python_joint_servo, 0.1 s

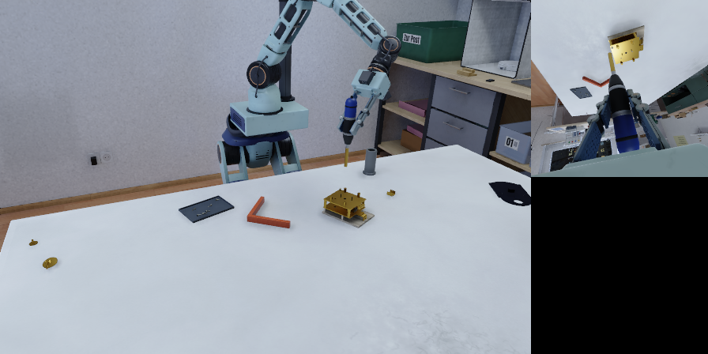R joints -40 26 -10 100 -45 66 118, 533 83 254, 31 -63 -71, 90 44 0, 34. Torso joints 310. Base. Camera 1581 -581 663, -85 32 -43, 36 93 -1
arm.servo_j([-0.698, 0.460, -0.177, 1.751, -0.786, 1.156, 2.064])
arm.gripper.move(0.034)
torso.move(0.310)
base.move(0.000, 0.000, 0.000)

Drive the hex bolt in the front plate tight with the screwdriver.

arm.servo_j([-0.664, 0.503, -0.196, 1.765, -0.811, 1.079, 2.078])
arm.gripper.move(0.020)
